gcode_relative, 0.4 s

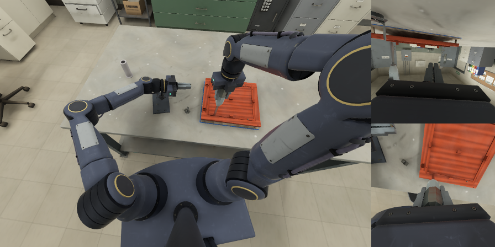R 388 -223 204, 0 1 -100, -2 -100 -1, 34. L 560 -111 96, -2 -98 -18, 100 -2 0, 2. Base. Camera 36 -10 690, 45 -7 -89, -16 -99 0

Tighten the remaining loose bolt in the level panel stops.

T1 G91 G1 X1.0 Y0.2 Z-6.0 A0.0 B0.0 C0.0 S1.0
T2 G91 G1 X0.0 Y0.0 Z0.0 A0.0 B0.0 C0.0 S0.0
